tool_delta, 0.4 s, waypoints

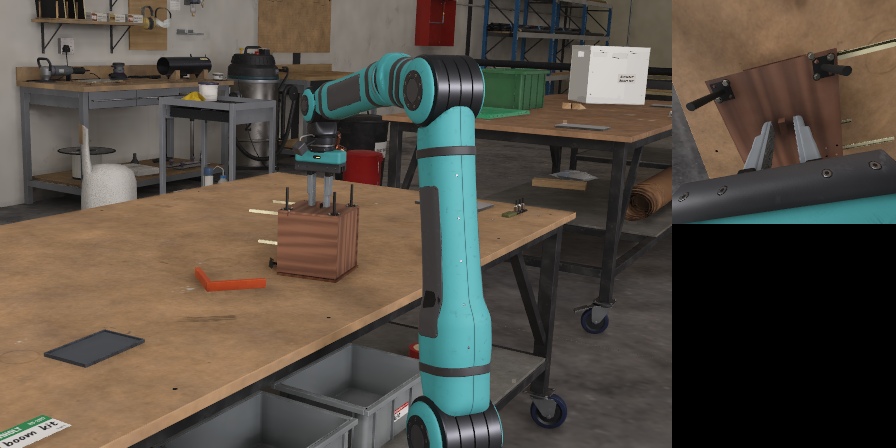R -26 386 2032, 0 100 0, -93 0 36, 26. Base. Camera 555, 1 21 98, 100 -3 0

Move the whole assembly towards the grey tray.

R500500501500499500474 B500500500
